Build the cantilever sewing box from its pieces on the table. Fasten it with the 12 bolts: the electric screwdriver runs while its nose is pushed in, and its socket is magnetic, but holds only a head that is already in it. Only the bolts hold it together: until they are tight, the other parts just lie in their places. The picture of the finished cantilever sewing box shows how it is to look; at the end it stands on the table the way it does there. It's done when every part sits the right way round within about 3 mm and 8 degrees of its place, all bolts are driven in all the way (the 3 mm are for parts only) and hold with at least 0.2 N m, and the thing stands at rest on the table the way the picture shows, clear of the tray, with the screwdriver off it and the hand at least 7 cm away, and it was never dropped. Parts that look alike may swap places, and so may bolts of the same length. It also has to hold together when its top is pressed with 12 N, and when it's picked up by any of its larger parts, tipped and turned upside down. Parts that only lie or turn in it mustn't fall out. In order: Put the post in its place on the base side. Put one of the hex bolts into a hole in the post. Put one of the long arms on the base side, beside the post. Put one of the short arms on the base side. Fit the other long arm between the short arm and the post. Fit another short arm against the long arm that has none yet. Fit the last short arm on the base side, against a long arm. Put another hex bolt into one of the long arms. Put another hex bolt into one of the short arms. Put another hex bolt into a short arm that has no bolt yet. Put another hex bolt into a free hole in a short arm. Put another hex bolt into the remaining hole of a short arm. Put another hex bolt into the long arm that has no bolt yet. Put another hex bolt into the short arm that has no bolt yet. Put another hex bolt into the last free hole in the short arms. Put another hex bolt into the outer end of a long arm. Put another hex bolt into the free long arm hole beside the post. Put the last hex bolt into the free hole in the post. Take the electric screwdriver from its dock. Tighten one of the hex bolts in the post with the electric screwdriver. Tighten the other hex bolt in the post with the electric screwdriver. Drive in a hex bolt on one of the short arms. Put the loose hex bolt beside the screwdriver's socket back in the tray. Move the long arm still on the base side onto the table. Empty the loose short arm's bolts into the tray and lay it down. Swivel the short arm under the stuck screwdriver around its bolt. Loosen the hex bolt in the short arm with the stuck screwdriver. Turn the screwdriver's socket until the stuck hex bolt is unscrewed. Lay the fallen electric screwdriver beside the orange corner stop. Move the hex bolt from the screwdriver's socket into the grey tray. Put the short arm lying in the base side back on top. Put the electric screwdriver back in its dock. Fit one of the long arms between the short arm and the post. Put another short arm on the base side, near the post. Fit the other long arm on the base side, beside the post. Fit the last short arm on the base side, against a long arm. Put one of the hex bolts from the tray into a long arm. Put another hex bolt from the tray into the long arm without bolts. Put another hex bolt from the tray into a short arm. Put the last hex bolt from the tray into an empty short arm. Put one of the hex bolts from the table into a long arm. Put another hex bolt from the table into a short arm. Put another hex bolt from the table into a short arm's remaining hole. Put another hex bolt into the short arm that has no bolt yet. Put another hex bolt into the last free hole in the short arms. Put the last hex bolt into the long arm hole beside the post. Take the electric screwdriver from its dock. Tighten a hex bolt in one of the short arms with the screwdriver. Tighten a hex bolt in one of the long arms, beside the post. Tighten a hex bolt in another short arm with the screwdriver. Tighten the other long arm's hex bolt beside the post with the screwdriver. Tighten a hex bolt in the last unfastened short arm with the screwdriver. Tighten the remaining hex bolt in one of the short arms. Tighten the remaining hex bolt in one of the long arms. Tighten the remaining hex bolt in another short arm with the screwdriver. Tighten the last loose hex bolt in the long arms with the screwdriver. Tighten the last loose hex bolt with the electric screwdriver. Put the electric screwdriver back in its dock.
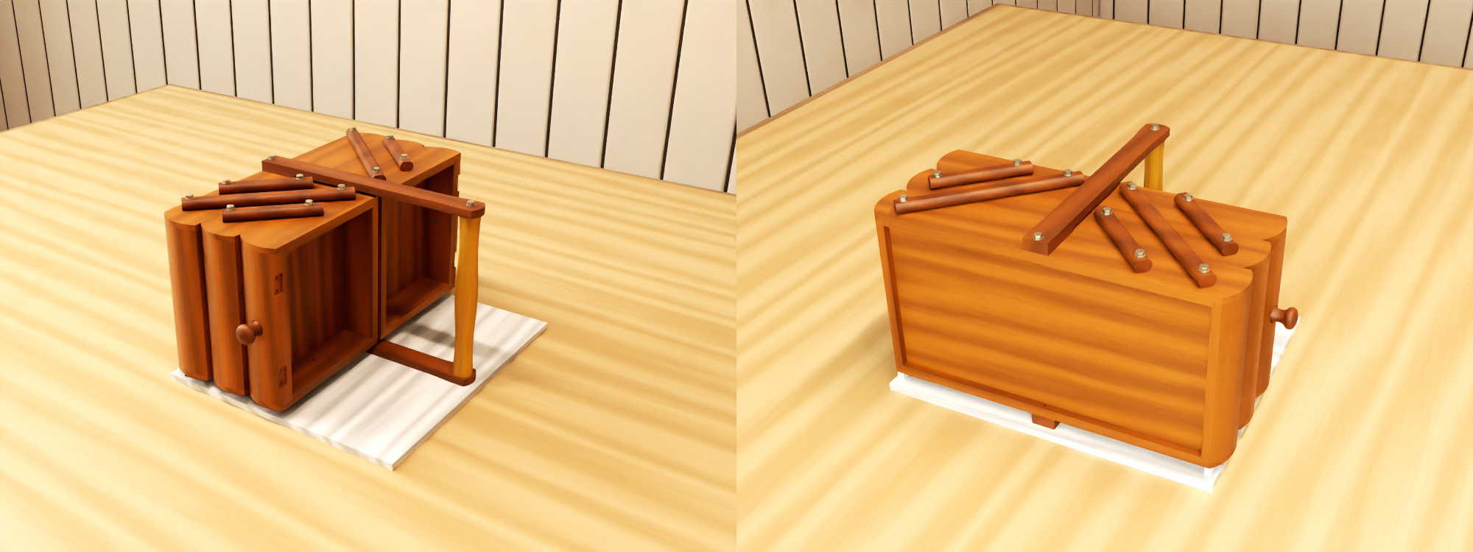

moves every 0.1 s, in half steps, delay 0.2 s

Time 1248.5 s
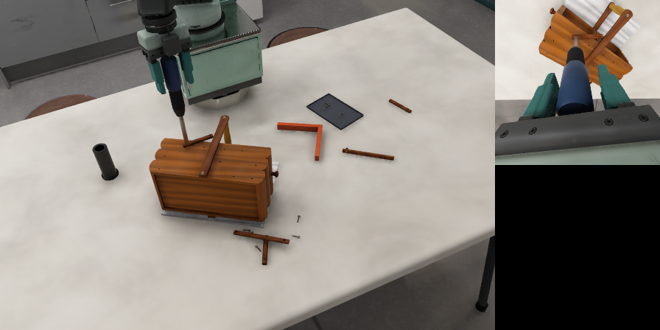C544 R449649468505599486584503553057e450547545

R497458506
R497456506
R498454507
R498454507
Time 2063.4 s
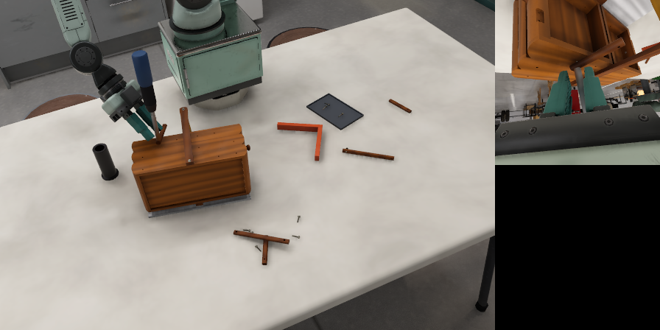C544 R429685471558573465552500585022e382579542

hold
R500500500497500500500
R501502501490500501500
R503502503486500502478
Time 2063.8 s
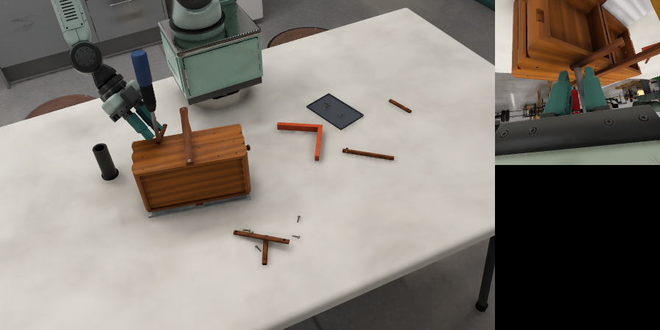C544 R429685471558573464552501586022e382580543

hold
R500498500
hold
hold
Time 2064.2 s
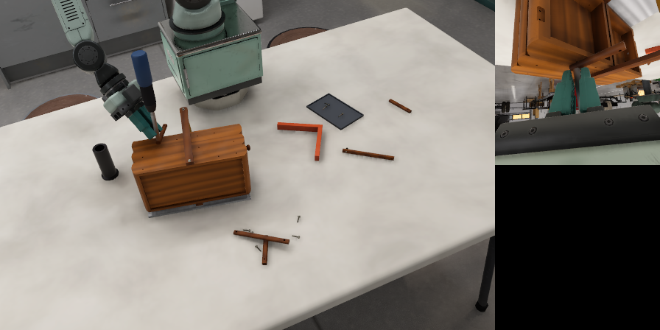C544 R429685471558571460552507585010e379582546

hold
R500498500500494500500
R499498499500480500500
R499498499500468500500
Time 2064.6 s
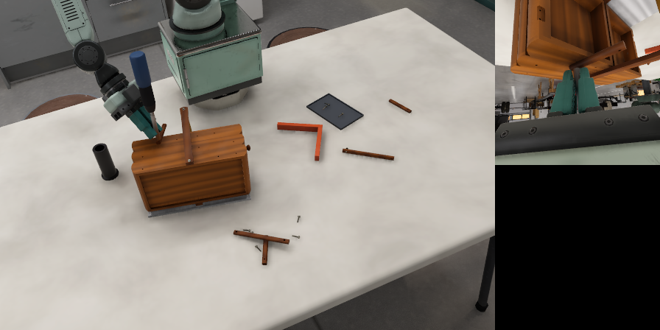C544 R429686471558571460550507586010e379582546

R499498499500466500500
R499498499500466500500
R500500497500466500500
R499500496500466500500
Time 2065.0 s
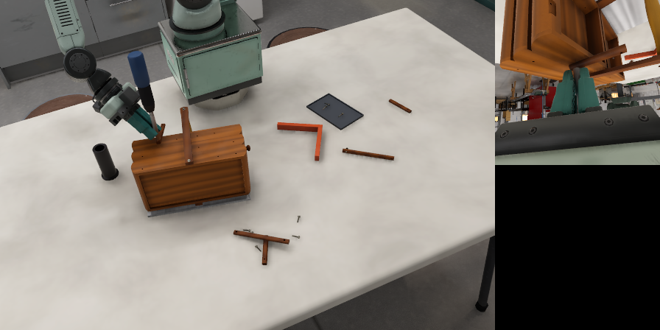C544 R429685471566571477527506596010e381583539

R500498497500466500500
R499498496499466501500
R500500497497464500500
R499500496499466499500
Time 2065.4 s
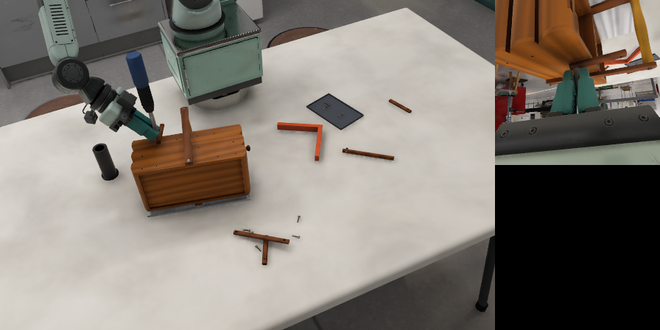C544 R429685471570571495500506600010e383586531

R499500496500466500500
R502500496499466501500
R502500496497466500500
R502500496499466499500
